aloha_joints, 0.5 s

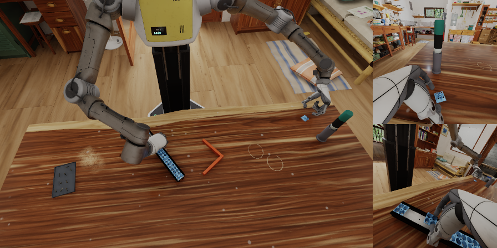R joints 48 32 -52 85 98 -93 -64, 529 -112 59, -25 -14 -96, -54 84 1, 11, tips 16 31 122, 18 69 124, 7 47 72, -11 46 64. L joints -19 62 13 76 108 -45 -10, 405 702 36, 21 -54 -81, -91 -41 3, 24, tips 15 -23 122, 17 -79 124, 7 -47 80, -11 -44 71. Torso joints 764. Base. Camera 975 4 869, -56 4 -83, 10 99 -2
[-0.336, 1.083, 0.226, 1.330, 1.887, -0.778, -0.170, 0.23, 0.015, -0.023, 0.122, 0.017, -0.079, 0.124, 0.007, -0.047, 0.080, -0.011, -0.044, 0.071, 0.845, 0.560, -0.904, 1.476, 1.709, -1.623, -1.119, 0.11, 0.016, 0.031, 0.122, 0.018, 0.069, 0.124, 0.007, 0.047, 0.072, -0.011, 0.046, 0.064, 0.764, 0.000, 0.000, 0.000]

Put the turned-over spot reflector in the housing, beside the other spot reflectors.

[-0.336, 1.083, 0.226, 1.330, 1.887, -0.778, -0.170, 0.23, 0.015, -0.023, 0.122, 0.017, -0.079, 0.124, 0.007, -0.047, 0.080, -0.011, -0.044, 0.071, 0.822, 0.558, -0.904, 1.466, 1.689, -1.596, -1.162, 0.00, 0.014, 0.034, 0.121, 0.019, 0.065, 0.123, 0.007, 0.047, 0.072, -0.011, 0.045, 0.064, 0.764, 0.000, 0.000, 0.000]
